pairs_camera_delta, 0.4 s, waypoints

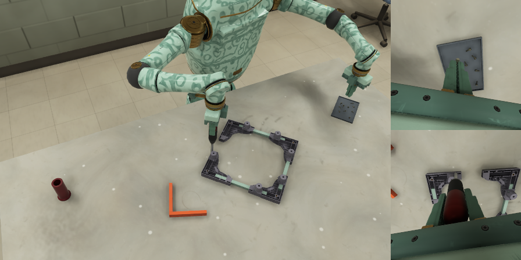R 66 -7 1216, 1 66 75, 24 -73 64, 32. L 700 -167 1510, 0 66 75, 60 60 -53, 2. Base. Camera 1086, 0 -66 -75

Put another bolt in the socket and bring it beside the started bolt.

R: position x=+0 y=+1 z=+1 rotation rx=+0.3 ry=-0.2 rz=-0.6 grip=-32 | L: position x=+0 y=-2 z=-2 rotation rx=-0.2 ry=-0.7 rz=-0.5 grip=-1 | base forward=+0 left=+0 turn_left=+0.0
